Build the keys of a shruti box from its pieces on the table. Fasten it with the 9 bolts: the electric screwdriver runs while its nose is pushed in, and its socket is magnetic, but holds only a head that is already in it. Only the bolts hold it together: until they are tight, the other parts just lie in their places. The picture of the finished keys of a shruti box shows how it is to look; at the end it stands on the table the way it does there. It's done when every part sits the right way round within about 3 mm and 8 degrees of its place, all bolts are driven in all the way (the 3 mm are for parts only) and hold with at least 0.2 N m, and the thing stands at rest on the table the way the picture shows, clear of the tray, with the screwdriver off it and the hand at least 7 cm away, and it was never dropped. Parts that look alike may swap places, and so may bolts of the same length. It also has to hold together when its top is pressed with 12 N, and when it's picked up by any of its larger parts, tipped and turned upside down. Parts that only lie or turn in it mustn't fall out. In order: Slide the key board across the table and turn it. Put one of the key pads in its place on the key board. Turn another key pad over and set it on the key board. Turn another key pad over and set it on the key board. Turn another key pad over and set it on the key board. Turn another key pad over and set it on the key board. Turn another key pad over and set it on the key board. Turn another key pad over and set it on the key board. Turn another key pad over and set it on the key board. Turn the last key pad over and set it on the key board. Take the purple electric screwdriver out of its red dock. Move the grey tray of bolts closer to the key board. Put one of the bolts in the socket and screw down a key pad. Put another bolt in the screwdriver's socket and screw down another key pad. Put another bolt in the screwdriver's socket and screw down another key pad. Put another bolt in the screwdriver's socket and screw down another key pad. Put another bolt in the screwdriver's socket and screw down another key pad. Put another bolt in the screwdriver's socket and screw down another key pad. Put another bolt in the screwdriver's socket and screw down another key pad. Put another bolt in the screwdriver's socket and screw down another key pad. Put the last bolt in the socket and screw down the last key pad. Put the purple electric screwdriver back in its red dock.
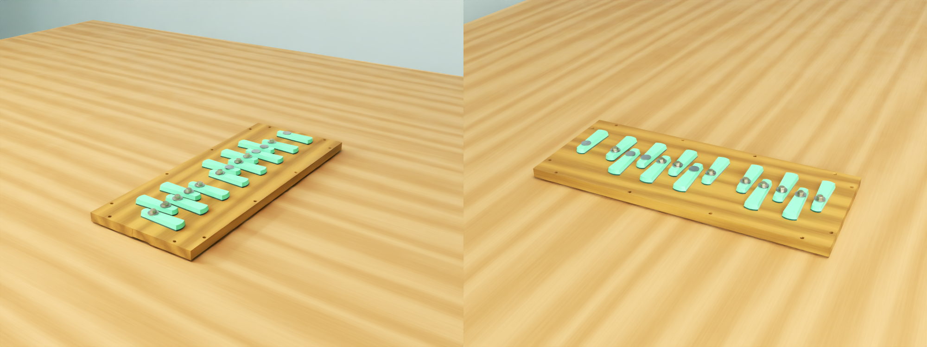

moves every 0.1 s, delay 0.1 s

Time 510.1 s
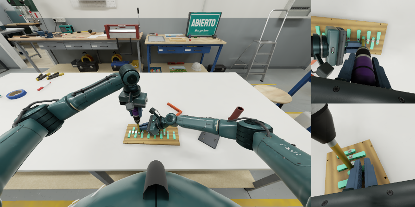C542 R478639344415551515517500598007e583583298 L480605338500600502402499518033e417570302 E500542

L500505500
L500505500
hold
hold
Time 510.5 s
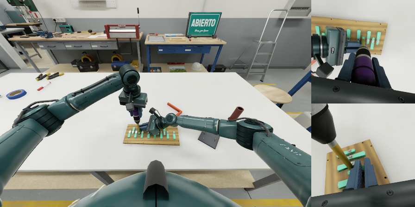C542 R478639344415551515517500598007e583583298 L480605338500600502402499518033e417570302 E500542

hold
L500505501
hold
hold
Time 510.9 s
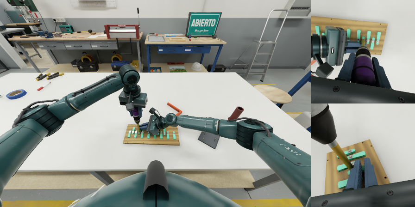C542 R478639344415551515517500598007e583583298 L480605338500600502402499518033e417570302 E500542

L500505500
hold
hold
hold
